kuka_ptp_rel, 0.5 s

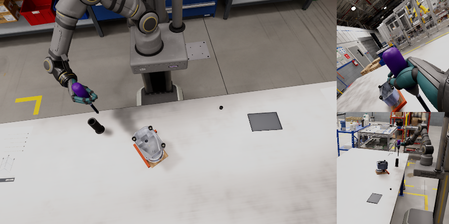R joints 64 37 5 101 74 86 -55, 416 -207 294, 23 95 -21, 97 -23 -1, 0, tips 13 37 102, 18 48 103, 3 38 103. Torso joints 581. Base. Camera 809 60 870, -46 0 -89, 9 100 -4

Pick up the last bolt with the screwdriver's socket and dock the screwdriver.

PTP_REL {A1 -0.02, A2 -0.19, A3 -0.09, A4 0.13, A5 -0.17, A6 -0.08, A7 0.12}
SET_base({forward 8.4, left -49.8, turn_left 0.06})
